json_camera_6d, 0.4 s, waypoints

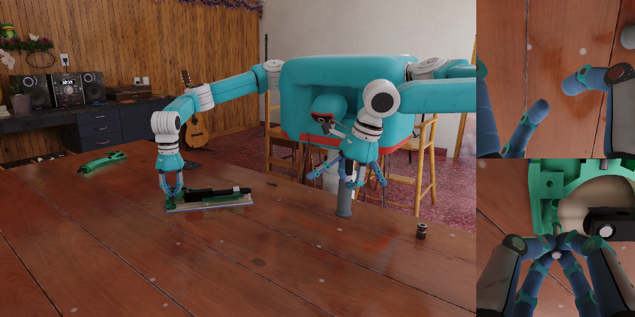R -201 102 1007, 3 96 28, 82 14 -55, 4, tips 0 -8 122, 9 0 123, 0 9 123, -8 0 124. L 253 58 779, -19 86 48, -9 -50 86, 20, tips 0 17 111, 90 0 114, 0 -17 111, -96 0 108. Base. Camera 1216, -2 -95 -30
{"right": {"position": [-0.201, 0.102, 1.007], "rotation": [0.568, -0.247, 0.785, 0.823, 0.136, -0.552], "gripper": 0.004, "thumb": [0.000, -0.008, 0.122], "index": [0.009, 0.000, 0.123], "middle": [0.000, 0.009, 0.123], "ring": [-0.008, 0.000, 0.124]}, "left": {"position": [0.253, 0.058, 0.779], "rotation": [-0.977, -0.120, -0.174, -0.092, -0.500, 0.861], "gripper": 0.020, "thumb": [0.000, 0.017, 0.111], "index": [0.090, 0.000, 0.114], "middle": [0.000, -0.017, 0.111], "ring": [-0.096, 0.000, 0.108]}, "base": [0.000, 0.000, 0.000]}

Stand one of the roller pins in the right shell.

{"right": {"position": [-0.201, 0.110, 1.008], "rotation": [0.568, -0.242, 0.787, 0.823, 0.137, -0.551], "gripper": 0.000, "thumb": [0.001, -0.001, 0.118], "index": [-0.004, 0.000, 0.115], "middle": [0.003, -0.004, 0.115], "ring": [0.002, 0.000, 0.118]}, "left": {"position": [0.253, 0.058, 0.779], "rotation": [-0.977, -0.120, -0.174, -0.092, -0.500, 0.861], "gripper": 0.021, "thumb": [0.000, 0.017, 0.111], "index": [0.094, 0.000, 0.110], "middle": [0.000, -0.017, 0.111], "ring": [-0.097, 0.000, 0.109]}, "base": [0.000, 0.000, 0.000]}
